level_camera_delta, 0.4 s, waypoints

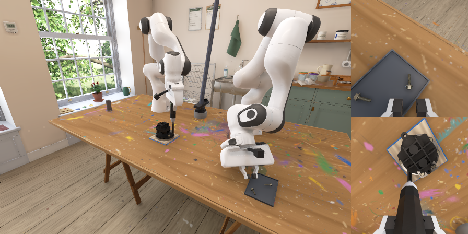R -11 298 892, 0 100 0, -30 0 95, 30. L 284 442 510, 6 71 -70, -100 0 -9, 16. Camera 1252, 0 37 93, 100 0 0

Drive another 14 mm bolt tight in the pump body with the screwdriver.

R500505501500500500470
